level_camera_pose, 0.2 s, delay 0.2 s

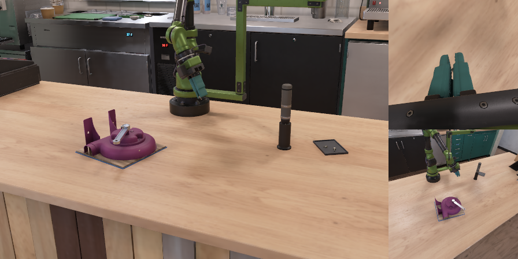R 15 448 1529, 38 88 -29, 45 -45 -77, 8. Camera 614, -1 36 93, 100 2 0
R504612632538588471545455423008

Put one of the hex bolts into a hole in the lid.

R486615627526594476569465437007
